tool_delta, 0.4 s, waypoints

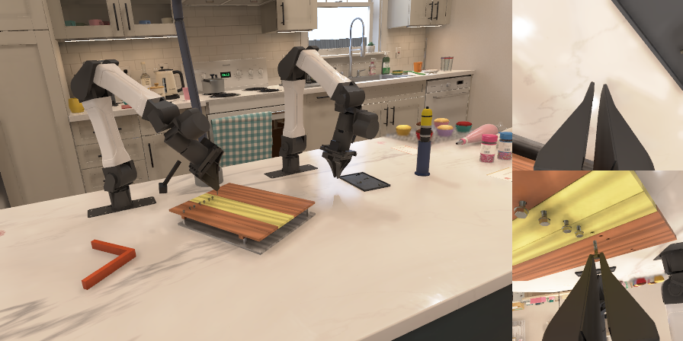R -140 342 947, 62 72 31, -44 0 90, 6. L 235 373 1079, -28 96 -5, 78 20 -60, 8. Camera 412, -2 30 95, 100 7 0

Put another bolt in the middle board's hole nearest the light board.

R500500500500500500497 L524530479490514544501
